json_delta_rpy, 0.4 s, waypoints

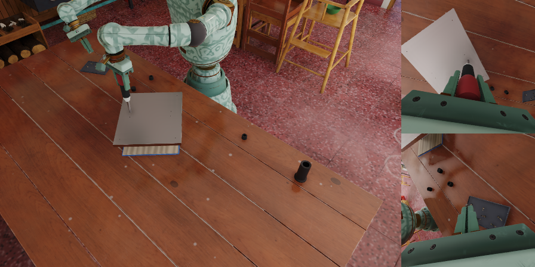R 595 -213 123, -14 56 -81, 88 -30 -36, 2. L 623 308 248, 1 0 -100, 25 -97 0, 38. Base. Camera 896 1238 972, -38 -55 -74, -82 57 -1

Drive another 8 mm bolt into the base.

{"right": {"position": {"x": -36.3, "y": 47.4, "z": 46.0}, "rotation": {"roll": 28.5, "pitch": -14.1, "yaw": 13.1}, "grip": 0.04}, "left": {"position": {"x": 0.7, "y": 0.0, "z": -4.7}, "rotation": {"roll": -0.1, "pitch": 0.1, "yaw": 0.1}, "grip": 0.00}}
